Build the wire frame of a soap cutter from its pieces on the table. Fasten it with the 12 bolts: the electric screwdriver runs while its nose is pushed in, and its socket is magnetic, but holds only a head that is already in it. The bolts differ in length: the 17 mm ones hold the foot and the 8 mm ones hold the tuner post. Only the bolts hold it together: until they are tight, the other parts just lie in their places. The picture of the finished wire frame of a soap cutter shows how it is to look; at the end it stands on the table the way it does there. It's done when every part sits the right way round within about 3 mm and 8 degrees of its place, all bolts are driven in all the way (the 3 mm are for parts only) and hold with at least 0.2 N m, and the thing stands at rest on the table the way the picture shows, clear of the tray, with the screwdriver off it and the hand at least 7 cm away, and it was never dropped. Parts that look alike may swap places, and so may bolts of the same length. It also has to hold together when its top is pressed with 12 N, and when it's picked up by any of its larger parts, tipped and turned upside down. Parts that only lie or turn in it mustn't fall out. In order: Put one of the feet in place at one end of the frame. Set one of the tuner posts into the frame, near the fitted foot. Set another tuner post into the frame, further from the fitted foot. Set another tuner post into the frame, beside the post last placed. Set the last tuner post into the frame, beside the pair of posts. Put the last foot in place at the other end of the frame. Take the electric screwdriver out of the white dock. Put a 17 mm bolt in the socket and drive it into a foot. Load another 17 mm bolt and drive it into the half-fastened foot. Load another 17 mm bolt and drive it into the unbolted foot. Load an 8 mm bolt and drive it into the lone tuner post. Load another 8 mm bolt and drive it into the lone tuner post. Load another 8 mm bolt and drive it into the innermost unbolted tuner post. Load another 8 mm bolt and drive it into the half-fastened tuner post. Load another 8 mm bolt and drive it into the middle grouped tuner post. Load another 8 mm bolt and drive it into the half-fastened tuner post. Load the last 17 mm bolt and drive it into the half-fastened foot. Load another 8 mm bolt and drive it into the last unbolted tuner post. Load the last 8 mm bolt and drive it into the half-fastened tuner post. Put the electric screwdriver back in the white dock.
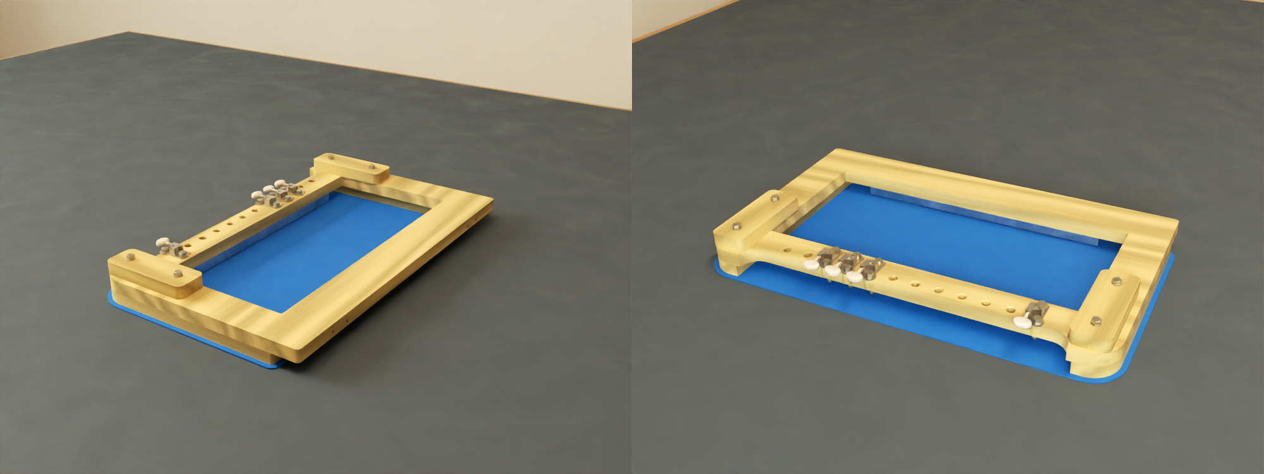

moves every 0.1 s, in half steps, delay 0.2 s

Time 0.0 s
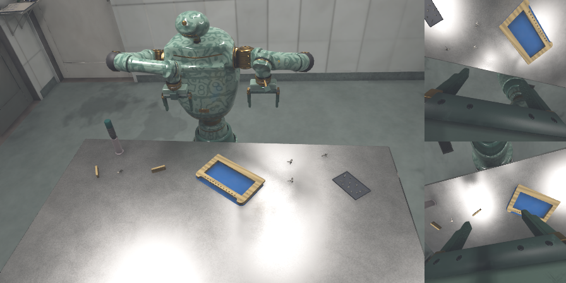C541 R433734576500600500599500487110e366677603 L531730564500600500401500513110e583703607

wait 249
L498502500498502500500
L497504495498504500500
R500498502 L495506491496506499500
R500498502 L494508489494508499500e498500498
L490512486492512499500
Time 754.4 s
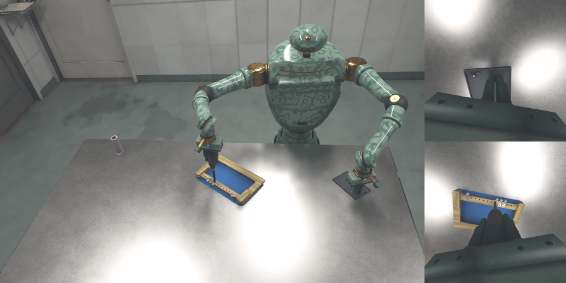C541 R469772525499600499404500530036e463730597 L631817503501600500402501479006e674734553

L503498509
hold
hold
L500498502500498500514
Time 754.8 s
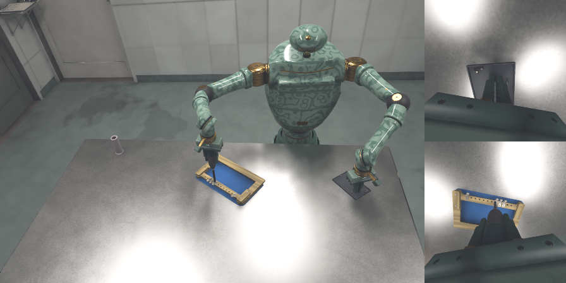C541 R469772525499600499404500530036e463730597 L632817505501600500402501479006e676733554

L500498502500500500505
hold
hold
hold
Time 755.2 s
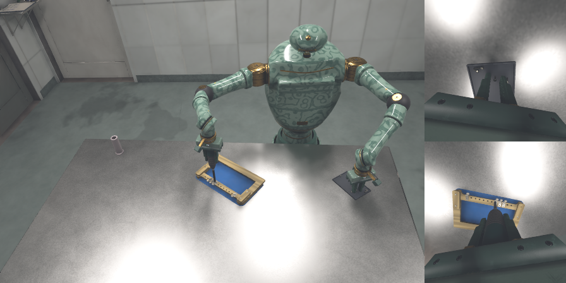C541 R469772525499600499404500530036e463730597 L632817505501600500402501479013e676733554

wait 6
L500500500
L502500498
L503500494
L503500492
L501500492
L503500492
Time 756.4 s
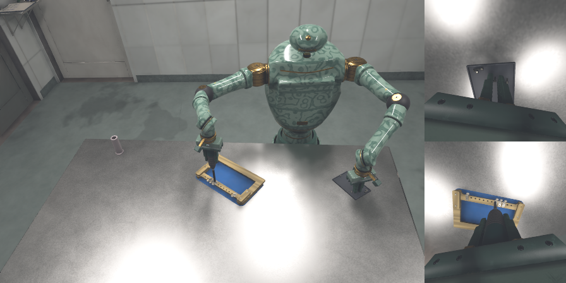C541 R469772525499600499404500530036e463730597 L632817505501600500402501479011e676733554

L503500494
L503498496
hold
hold
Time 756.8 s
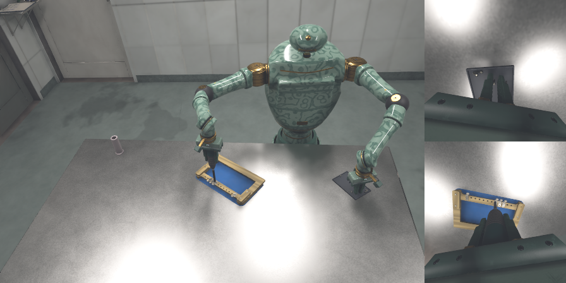C541 R469772525499600499404500530036e463730597 L632817503501600500402501479011e675733553

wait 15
L500498502
L500496502
L500490502
L502484502500498500503
L502478500
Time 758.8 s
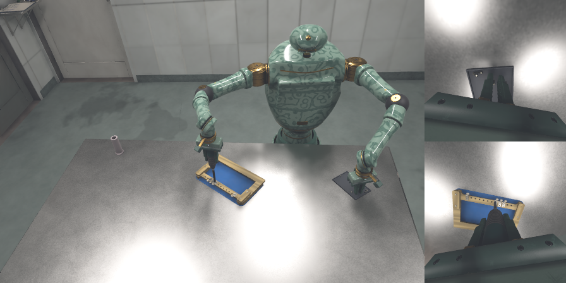C541 R469772525499600499404500530036e463730597 L632817503501600500402501479011e675733553

L500472498500500500495
L498470498
L500472498
L502482500
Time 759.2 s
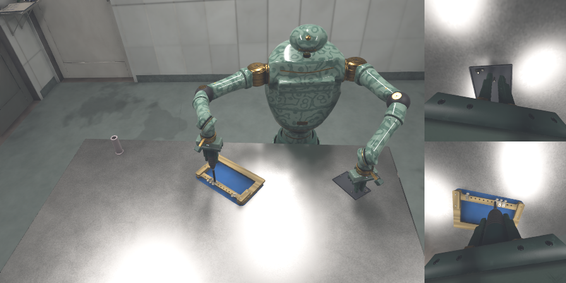C541 R469772525499600499404500530036e463730597 L632813503501600500402501478008e676731554

L500490500
hold
hold
hold
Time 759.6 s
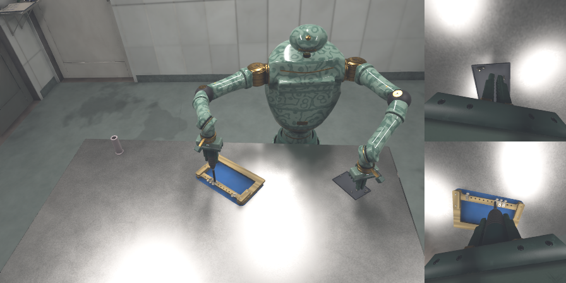C541 R469772525499600499404500530036e463730597 L632809502501600500402501479007e676729554

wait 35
L502502502500498500500
L502508502500494500500
L502514502498492500500
L501518504498490500500
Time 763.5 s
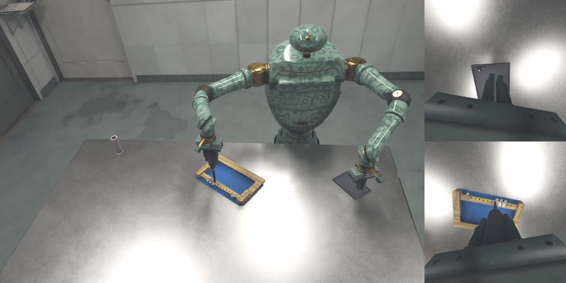C541 R469772525499600499404500530036e463730597 L632809502501600500403501477007e676729554

L503522505500490500500
L501524504500490500500
L500520502
L500514502
